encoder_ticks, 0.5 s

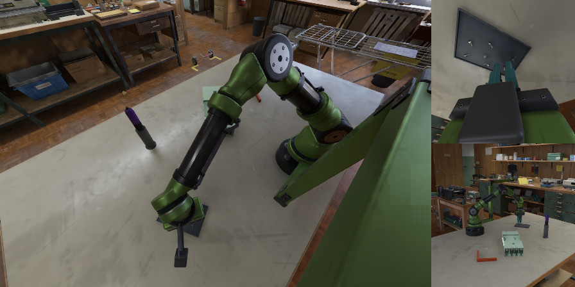R joints -44 49 45 90 -57 68 108, 135 458 39, 0 0 -100, -45 -89 0, 13. Camera 31 449 536, 41 -41 -81, -71 -71 0
1550,2606,2556,3067,1394,2821,3279,13

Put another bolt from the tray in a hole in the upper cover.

1549,2619,2556,3065,1385,2815,3238,13
